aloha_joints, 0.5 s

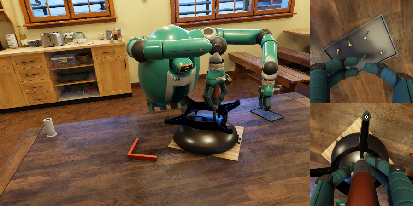R joints 108 44 -75 75 97 -91 140, 567 -93 214, 0 1 -100, 7 -100 -1, 18, tips 0 -19 146, 12 16 146, -12 17 146. L joints 80 76 -79 102 -94 69 12, 468 321 34, 0 0 -100, 84 -54 0, 9, tips 0 14 129, 12 -13 130, -12 -12 130. Torso joints 444. Base. Camera 1248 -638 614, -85 34 -41, 41 91 -8
[1.390, 1.330, -1.383, 1.783, -1.648, 1.199, 0.212, 0.07, 0.000, 0.014, 0.129, 0.012, -0.013, 0.130, -0.012, -0.012, 0.130, 1.883, 0.765, -1.316, 1.307, 1.691, -1.593, 2.449, 0.15, 0.000, -0.019, 0.146, 0.012, 0.016, 0.146, -0.012, 0.017, 0.146, 0.444, 0.000, 0.000, 0.000]

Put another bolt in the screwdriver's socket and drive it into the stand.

[1.377, 1.304, -1.390, 1.764, -1.667, 1.185, -0.008, 0.07, 0.000, 0.014, 0.129, 0.012, -0.012, 0.130, -0.012, -0.013, 0.130, 1.876, 0.766, -1.321, 1.311, 1.684, -1.586, 2.449, 0.02, 0.000, -0.001, 0.139, 0.012, 0.005, 0.142, -0.012, 0.002, 0.140, 0.444, 0.000, 0.000, 0.000]
